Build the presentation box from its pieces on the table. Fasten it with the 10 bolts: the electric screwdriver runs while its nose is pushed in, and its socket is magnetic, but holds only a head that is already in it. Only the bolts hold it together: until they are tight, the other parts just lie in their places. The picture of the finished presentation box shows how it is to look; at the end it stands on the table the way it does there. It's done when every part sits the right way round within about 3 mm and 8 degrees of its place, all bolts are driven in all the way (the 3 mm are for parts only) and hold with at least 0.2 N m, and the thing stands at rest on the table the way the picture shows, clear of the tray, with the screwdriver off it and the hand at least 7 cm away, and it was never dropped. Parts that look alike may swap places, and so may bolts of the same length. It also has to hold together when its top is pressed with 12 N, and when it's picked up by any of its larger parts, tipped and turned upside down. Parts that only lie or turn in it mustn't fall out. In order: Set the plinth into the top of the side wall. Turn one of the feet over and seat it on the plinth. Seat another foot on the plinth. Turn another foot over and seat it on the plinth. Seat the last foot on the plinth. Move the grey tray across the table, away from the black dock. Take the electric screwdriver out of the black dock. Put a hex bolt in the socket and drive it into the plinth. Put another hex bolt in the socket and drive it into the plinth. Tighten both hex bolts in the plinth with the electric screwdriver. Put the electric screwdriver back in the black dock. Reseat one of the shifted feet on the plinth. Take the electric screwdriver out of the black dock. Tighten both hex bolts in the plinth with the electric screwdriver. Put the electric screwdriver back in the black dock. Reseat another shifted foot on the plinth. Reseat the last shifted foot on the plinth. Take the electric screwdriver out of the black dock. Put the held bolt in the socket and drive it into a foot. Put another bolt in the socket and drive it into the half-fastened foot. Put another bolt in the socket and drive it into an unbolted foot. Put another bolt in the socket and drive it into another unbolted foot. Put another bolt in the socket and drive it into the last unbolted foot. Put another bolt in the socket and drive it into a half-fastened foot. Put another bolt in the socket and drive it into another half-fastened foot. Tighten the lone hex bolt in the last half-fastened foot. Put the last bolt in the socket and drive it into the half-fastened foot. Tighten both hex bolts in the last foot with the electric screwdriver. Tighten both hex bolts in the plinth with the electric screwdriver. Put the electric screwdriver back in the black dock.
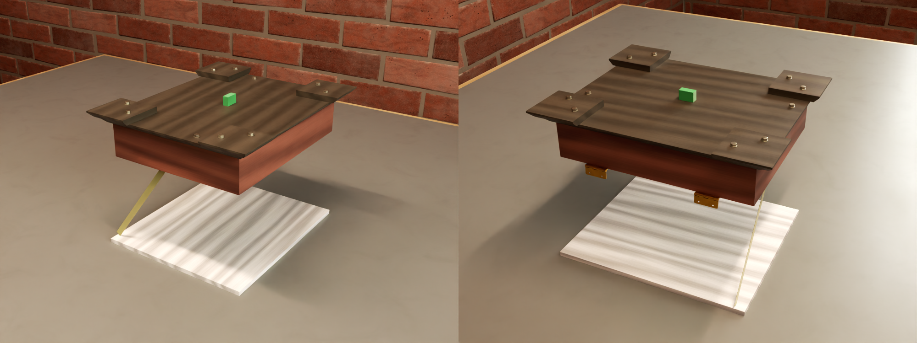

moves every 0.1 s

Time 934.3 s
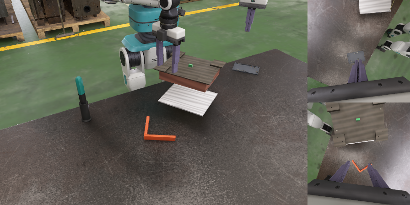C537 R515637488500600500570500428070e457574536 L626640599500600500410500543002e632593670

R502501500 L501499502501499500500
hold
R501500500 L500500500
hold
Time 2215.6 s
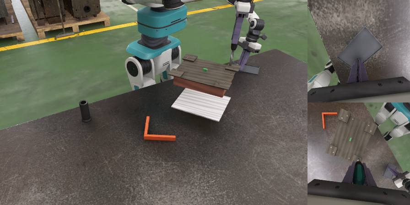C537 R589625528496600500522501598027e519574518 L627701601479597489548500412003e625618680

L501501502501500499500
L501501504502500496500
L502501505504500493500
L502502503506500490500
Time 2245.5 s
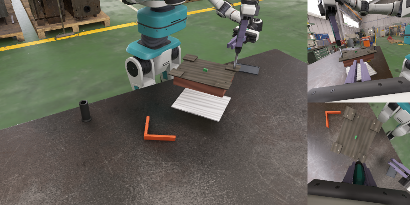C537 R592625520496600500522501598027e521571520 L596648565431514429428500569013e611638681

R500499500
hold
hold
hold
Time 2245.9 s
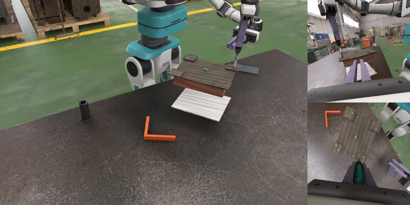C537 R592625520496600501522500598027e521571520 L596648565431514429428500569013e611638681

hold
hold
hold
R500500501
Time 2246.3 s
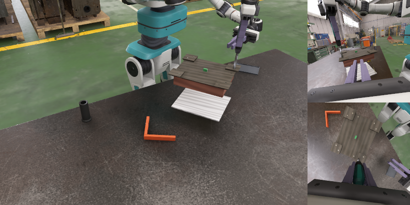C537 R592625520496600501522500598027e521571520 L596648565431514429428500569013e611638681

hold
hold
hold
hold
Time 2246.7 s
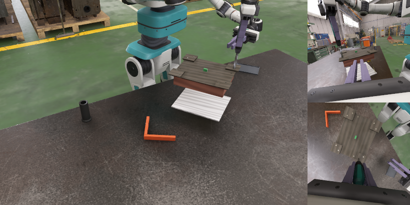C537 R592625520496600501522500598027e521571520 L596648565431514429428500569013e611638681

hold
hold
hold
hold
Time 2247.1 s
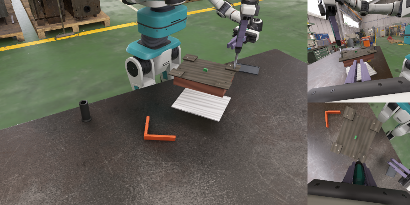C537 R592625520496600501522500598027e521571520 L596648565431514429428500569013e611638681

hold
hold
R500500500500501500500
R500500500500518500500
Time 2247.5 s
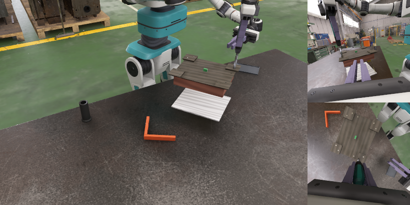C537 R592625520496600501526500597027e520571520 L596648565431514429428500569013e611638681

R500499500500540500500e498496499
R501499500500550500500
R501499500500552500500
R501499500500553500500
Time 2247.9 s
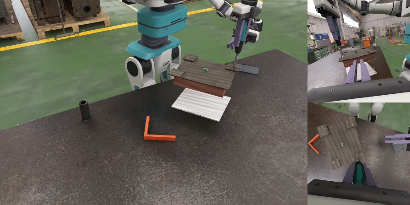C537 R592625520497600503585501553027e520570519 L596648565431514429428500569013e611638681

R501499500500553499500
R501499500500553499500
R501499500500552499500
R501499500500552500500
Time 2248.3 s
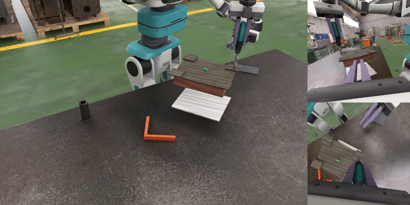C537 R592625520501600504597500475027e517570518 L596648565431514429428500569013e611638681

R501499499500553500500
R501499499500553499500e495494499
R501499499500553499500 Le501499501
R501499499500553500500
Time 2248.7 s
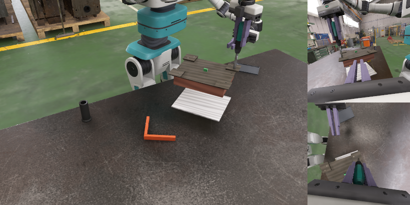C537 R592625519504600503548501412027e515568517 L596648565431514428428500569013e611638682

R501499499499553500500
R500499500499553500500
R500499499499553499500
R499498499500553499500
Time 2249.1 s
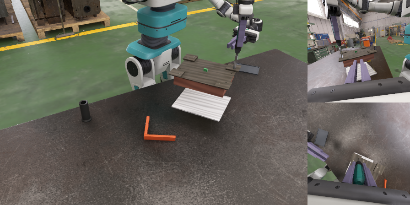C537 R592625519504600499470500405027e515565517 L596648565431514429428500569013e611637681

R499498499500553500500
R500498500500552500500
R500498500500552500500
R499498500500553500500
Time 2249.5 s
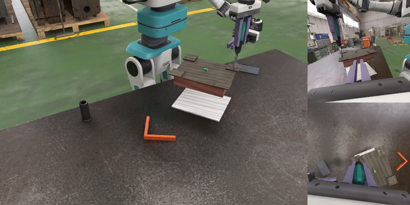C537 R592625519502600497410500456027e516564518 L596648565431514429428500569013e611637681

R499498500500553500500
R499498500500553500500
R500498501500553500500
R500498501500553500500
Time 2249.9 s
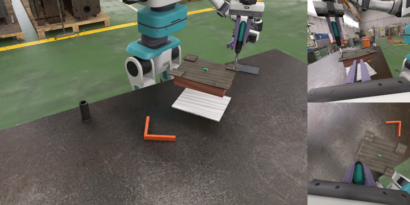C537 R592625519499600496406500535027e518562520 L596648565431514429428500569013e611637681

R499498501500553500500
R499498501500552500500
R499498501500551500500
R499498501500535500500
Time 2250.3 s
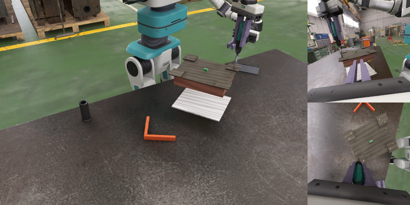C537 R592625520497600498456500590027e519561522 L596648565431514429428500569013e611637681

R499498500500513500500
hold
hold
R500498501500500500500
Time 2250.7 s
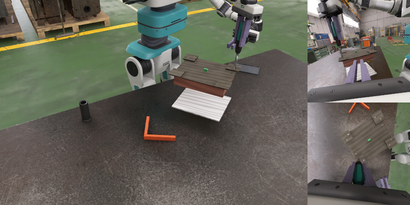C537 R592625520497600498461501592027e519561522 L596648565431514429428500569013e611637682

hold
hold
hold
hold
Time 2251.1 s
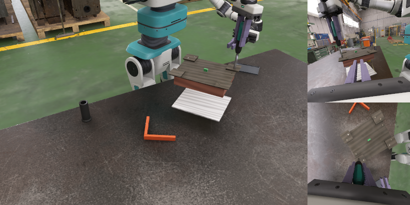C537 R592625520497600498461501592027e519561522 L596648565431514429428500569013e611637682

hold
hold
hold
hold
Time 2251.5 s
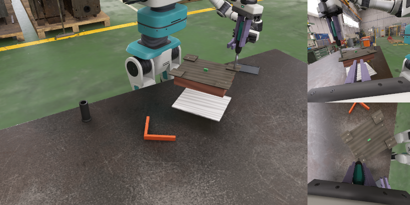C537 R592625520497600497461501592027e519561522 L596648565431514429428500569013e611637681

hold
hold
hold
hold
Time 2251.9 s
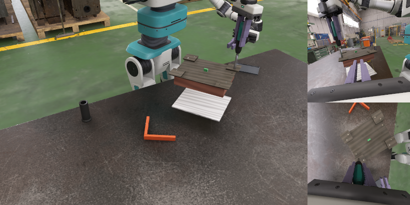C537 R592625520497600498461501592027e519561522 L596648565431514429428500569013e611637681

hold
hold
hold
hold
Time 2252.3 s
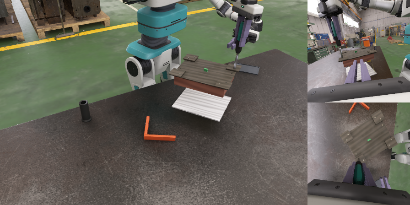C537 R592625520497600498461501592027e519561522 L596648565431514429428500569013e611637681

hold
hold
hold
hold
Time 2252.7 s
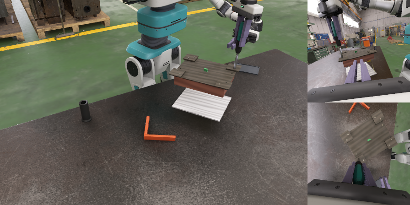C537 R592625520497600498461501592027e519561522 L596648565431514429428500569013e611637681

hold
hold
hold
R499499500500501501500
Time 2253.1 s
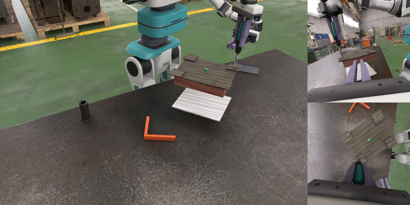C537 R592625520497600498461500592027e519561522 L596648565431514429428500569013e611637681

R499498500
hold
hold
hold
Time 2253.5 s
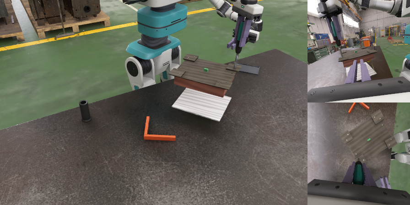C537 R592625520497600498462500592027e519561522 L596648565431514429428500569013e611637682

hold
hold
hold
hold
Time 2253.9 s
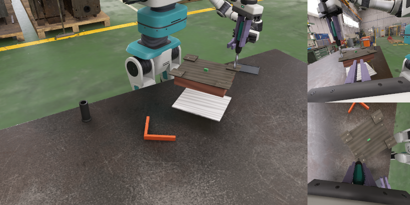C537 R592625520497600499462500592027e519561522 L596648565431514429428500569013e611637681

hold
hold
hold
hold
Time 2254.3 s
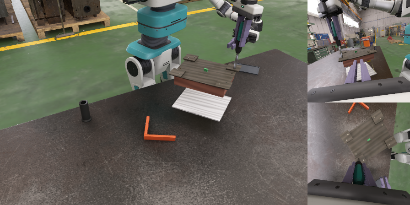C537 R592625520497600498462500592027e519561522 L596648565431514429428500569013e611637682

hold
hold
hold
hold
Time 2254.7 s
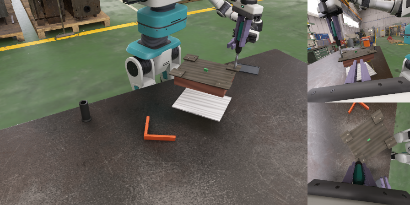C537 R592625520497600499462500592027e519561522 L596648565431514429428500569013e611637681

hold
hold
hold
hold
